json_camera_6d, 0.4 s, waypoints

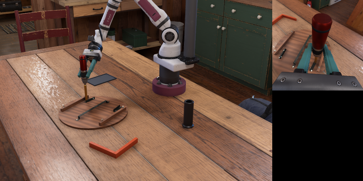R -239 -71 1618, -27 83 -50, -94 -12 31, 30. Camera 1509, -2 -91 -41
{"arm": {"position": [-0.239, -0.071, 1.618], "rotation": [-0.197, -0.551, -0.811, -0.944, -0.117, 0.309], "gripper": 0.030}}

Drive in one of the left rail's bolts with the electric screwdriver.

{"arm": {"position": [-0.238, -0.069, 1.618], "rotation": [-0.198, -0.551, -0.811, -0.944, -0.116, 0.309], "gripper": 0.000}}
